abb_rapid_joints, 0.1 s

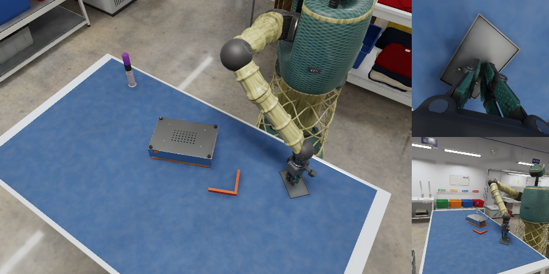R joints 113 12 42 109 101 42 -148, 640 33 792, 2 2 -100, 78 -63 0, 13. Torso joints 641. Base. Camera 1462 -102 2132, -56 -20 -81, -32 95 -1
MoveAbsJ [113.1,11.6,42.0,109.2,101.5,42.0,-147.6], vmax, fine, tool0;
g_MoveTo 12.7;
Set_torso [640.7];
Set_base [0.0,0.0,0.0];

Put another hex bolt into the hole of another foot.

MoveAbsJ [113.0,11.7,41.7,109.6,101.1,41.7,-146.8], vmax, fine, tool0;
